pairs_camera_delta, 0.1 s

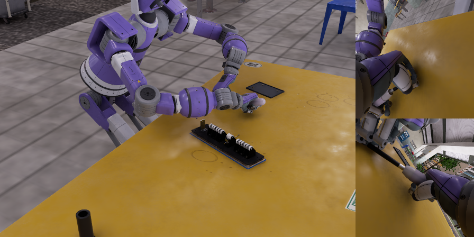R 325 -20 1895, 57 67 48, 50 -74 45, 0, tips 35 64 102, 20 40 65, 5 39 65, -10 37 58. L 202 -54 1986, 21 95 24, 80 -31 52, 0, tips 19 -42 105, 19 -54 106, 7 -45 65, -10 -42 58. Base. Camera 905, -3 -88 -48

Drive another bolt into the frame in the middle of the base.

R: position x=+2 y=+0 z=-3 rotation rx=-0.3 ry=+0.2 rz=-0.1 thumb thumb_x=+0 thumb_y=+1 thumb_z=-1 index index_x=+1 index_y=+6 index_z=-7 middle middle_x=+1 middle_y=+8 middle_z=-6 ring ring_x=+0 ring_y=+7 ring_z=-6 | L: position x=+3 y=+2 z=-1 rotation rx=-0.1 ry=+0.0 rz=-0.3 thumb thumb_x=-1 thumb_y=-2 thumb_z=-1 index index_x=+0 index_y=+2 index_z=+0 middle middle_x=+0 middle_y=+0 middle_z=+0 ring ring_x=+0 ring_y=+0 ring_z=+0 | base forward=+0 left=+0 turn_left=+0.0
